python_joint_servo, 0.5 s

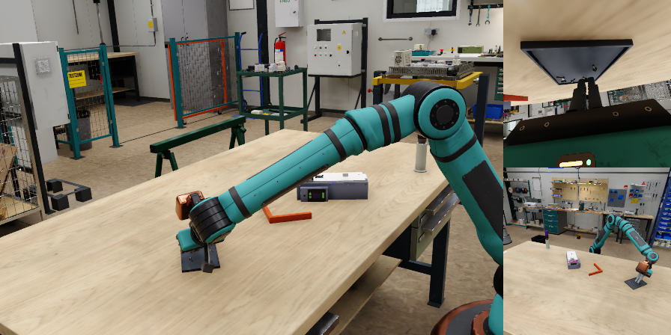R joints -37 28 89 -58 63 100, 858 389 788, 60 -48 -65, 60 80 -4, 6. Base. Camera 182 1325 1361, 45 -84 -30, -89 -45 -5
arm.servo_j([-0.643, 0.487, 1.550, -1.006, 1.097, 1.752])
arm.gripper.move(0.006)
base.move(0.000, 0.000, 0.000)

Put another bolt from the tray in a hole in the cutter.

arm.servo_j([-0.531, 0.402, 1.580, -0.846, 1.247, 1.116])
arm.gripper.move(0.000)
